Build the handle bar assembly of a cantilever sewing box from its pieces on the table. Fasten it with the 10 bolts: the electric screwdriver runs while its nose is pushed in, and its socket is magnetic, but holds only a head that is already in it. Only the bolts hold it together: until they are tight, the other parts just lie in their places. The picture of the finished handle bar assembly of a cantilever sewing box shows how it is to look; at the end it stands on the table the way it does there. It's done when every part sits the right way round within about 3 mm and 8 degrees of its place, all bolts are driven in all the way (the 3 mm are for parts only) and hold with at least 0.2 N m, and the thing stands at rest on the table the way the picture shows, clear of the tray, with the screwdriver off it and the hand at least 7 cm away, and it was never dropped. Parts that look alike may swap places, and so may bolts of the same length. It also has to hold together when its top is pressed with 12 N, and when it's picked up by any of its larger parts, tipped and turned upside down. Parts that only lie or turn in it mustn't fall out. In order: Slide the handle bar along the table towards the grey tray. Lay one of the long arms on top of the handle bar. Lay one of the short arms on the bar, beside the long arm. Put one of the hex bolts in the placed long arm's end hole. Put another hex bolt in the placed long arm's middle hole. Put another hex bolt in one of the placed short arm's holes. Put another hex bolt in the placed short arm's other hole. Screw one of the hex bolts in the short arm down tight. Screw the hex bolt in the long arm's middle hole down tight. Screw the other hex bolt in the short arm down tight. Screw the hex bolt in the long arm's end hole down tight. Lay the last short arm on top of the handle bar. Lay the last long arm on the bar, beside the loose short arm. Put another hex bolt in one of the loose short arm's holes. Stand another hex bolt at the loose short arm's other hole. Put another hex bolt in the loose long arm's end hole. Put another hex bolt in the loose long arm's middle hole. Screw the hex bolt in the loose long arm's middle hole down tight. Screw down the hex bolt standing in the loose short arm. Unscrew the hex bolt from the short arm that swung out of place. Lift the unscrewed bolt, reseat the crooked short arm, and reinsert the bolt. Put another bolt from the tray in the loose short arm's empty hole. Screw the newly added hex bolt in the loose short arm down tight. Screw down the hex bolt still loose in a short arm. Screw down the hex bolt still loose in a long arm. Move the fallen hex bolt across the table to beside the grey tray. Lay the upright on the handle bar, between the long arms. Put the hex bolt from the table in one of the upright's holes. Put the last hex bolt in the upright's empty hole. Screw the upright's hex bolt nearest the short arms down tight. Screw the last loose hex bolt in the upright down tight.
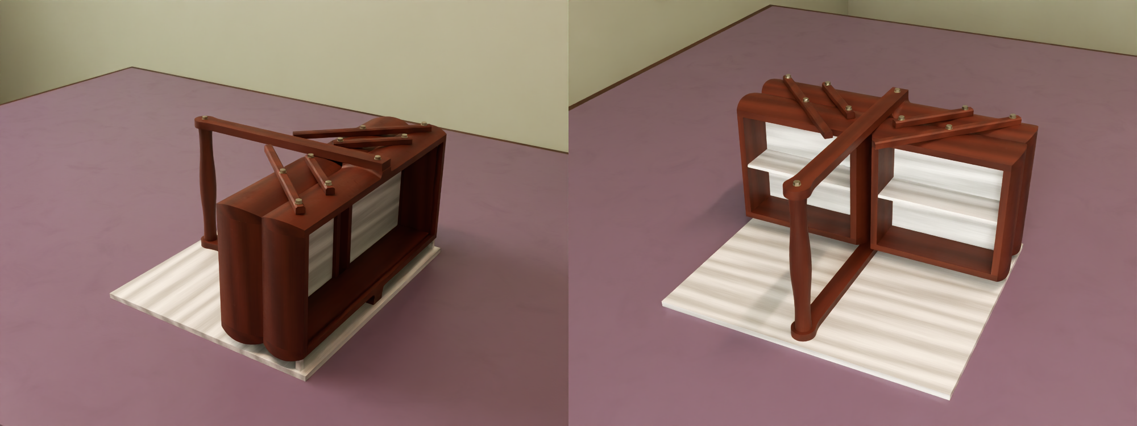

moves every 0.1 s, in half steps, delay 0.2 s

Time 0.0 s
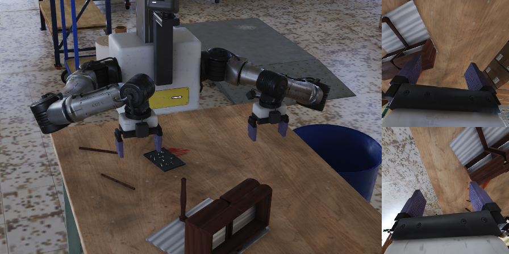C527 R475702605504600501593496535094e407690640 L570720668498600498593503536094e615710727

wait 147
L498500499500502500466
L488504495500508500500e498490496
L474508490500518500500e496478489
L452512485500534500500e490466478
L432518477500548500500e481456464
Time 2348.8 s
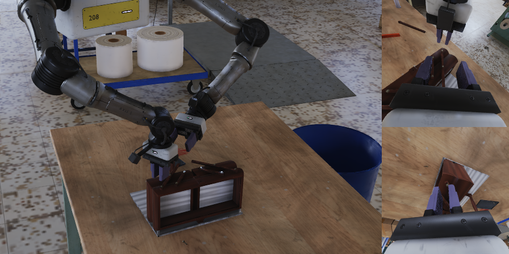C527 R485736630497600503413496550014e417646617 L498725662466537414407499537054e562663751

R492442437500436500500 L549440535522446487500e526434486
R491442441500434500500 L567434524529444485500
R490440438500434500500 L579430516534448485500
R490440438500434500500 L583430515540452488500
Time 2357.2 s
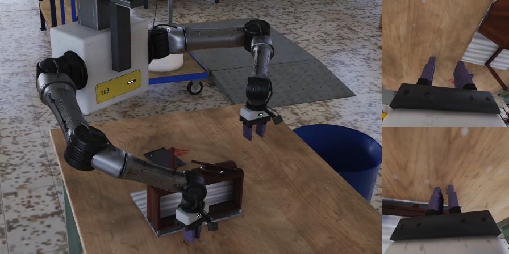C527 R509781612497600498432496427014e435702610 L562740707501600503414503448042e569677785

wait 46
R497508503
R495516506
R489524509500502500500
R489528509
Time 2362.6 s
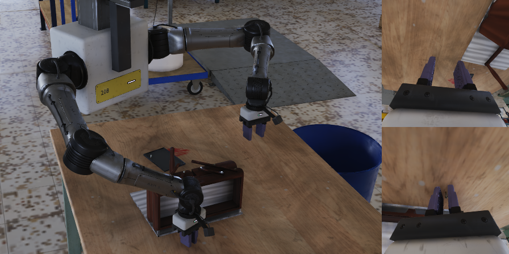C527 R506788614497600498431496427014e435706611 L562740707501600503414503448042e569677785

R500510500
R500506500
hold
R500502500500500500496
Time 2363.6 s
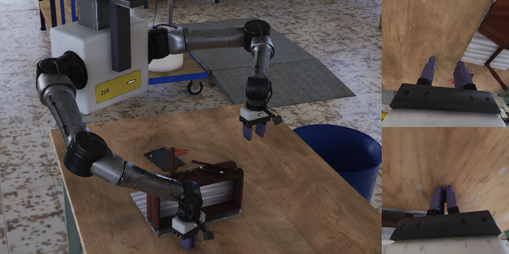C527 R506791614497600498431496428004e435707611 L562740706501600503414502448042e569677785

hold
hold
hold
hold
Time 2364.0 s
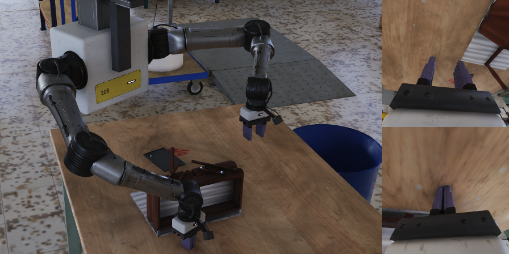C527 R506791614497600497431496428002e435707611 L562740706501600503414502448042e569677785

R502502501500500500506
hold
hold
hold
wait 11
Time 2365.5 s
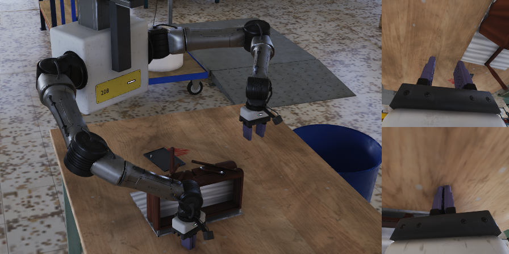C527 R506791614497600497431496428002e435707611 L562740706501600503414502448042e569677785

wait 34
R502496501
R503484500
R507464495
R506448490
R502434489500502500500e492458488
R495426490500504500500
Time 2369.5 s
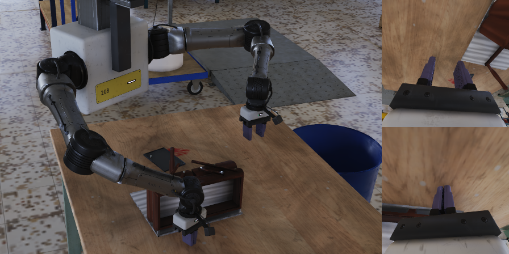C527 R507782613497600497431496428002e434703610 L562740707501600503414502448042e569677785

R489418491500506500500
R485408490502506501500
R485400487502506501500e474444485
R484400488500506500500
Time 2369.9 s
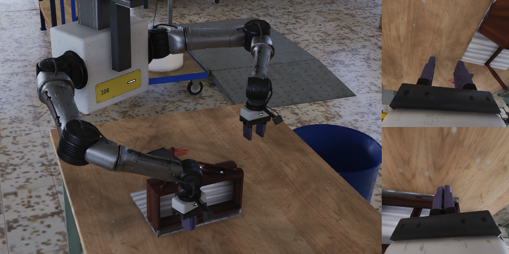C527 R505766611497600498428496430002e429693607 L562740707501600503414502448042e569677785

R480406496500508500500
R475416507502512501500
R473436527502516501500
R471458551500520500500e477468496
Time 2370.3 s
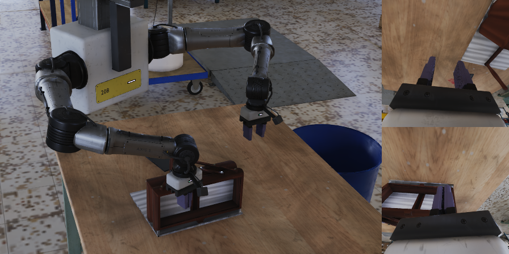C527 R501745610497600498424496435002e422682604 L562740706501600503414502448042e569677785

R468476573500524500500
R463490590502528501500
R462496597502532501500
R461500599502532501500
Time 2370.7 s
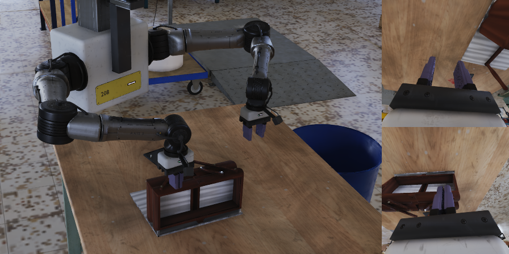C527 R494739625497600498414496450002e418678603 L562740707501600503414502448042e569678785

R461502599502530501500
R464504599502530501500e519492506
R464506599500530500500
R465506597500530500500
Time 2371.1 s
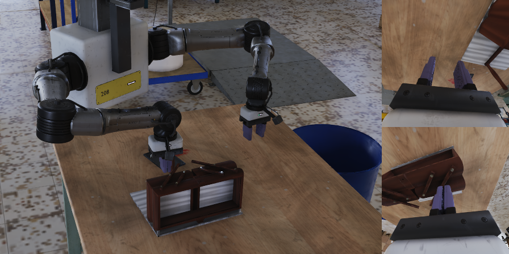C527 R485739650496600499404496474002e419677604 L562741707501600503414502448042e569678785

R465514594502528501500
R465524591502526501500
R466536584502522501500
R468546579502518501500
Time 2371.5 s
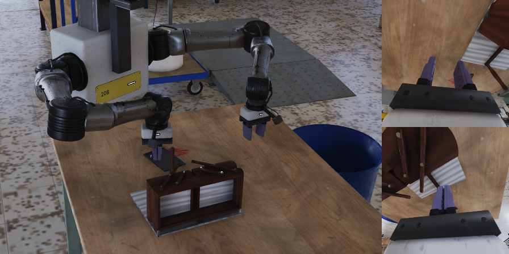C527 R478742668496600500400496492002e428678606 L562740706501600503414502448042e569678785

R471558573501516498500
R473568567501512498500
R473572567500510500500
R473574570500512500500
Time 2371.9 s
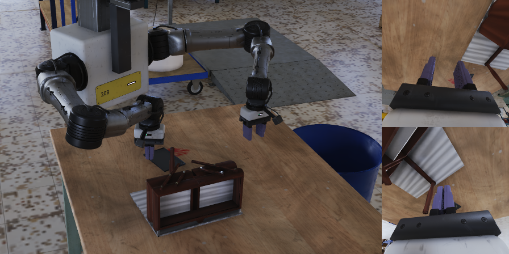C527 R471756686496600501400496505002e440688611 L562740706501600503414503448042e569678785

R475572568500512500500
R474570563500510500500
R479566554500508500500
R487560545500506500500
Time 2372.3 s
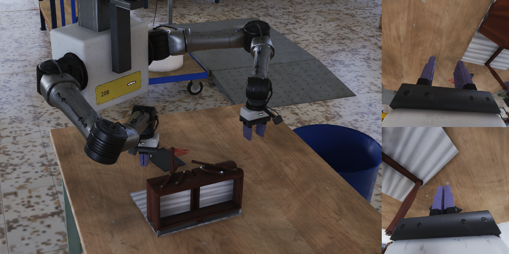C527 R465772700496600501401496513002e451705620 L562740707501600503414503448042e569678785

R494554534500504500500
R499552526
R503550518
R502546513
